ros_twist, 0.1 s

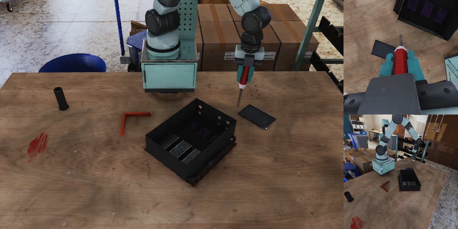R 315 279 294, 0 0 -100, -20 -98 0, 27. Camera 1176 1 897, -74 1 -67, 1 100 0

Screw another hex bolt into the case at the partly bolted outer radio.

twist: {linear: {x: 0.150, y: -0.178, z: -0.025}, angular: {x: 0.00, y: -0.03, z: -0.63}}
gripper: {position: 0.000}
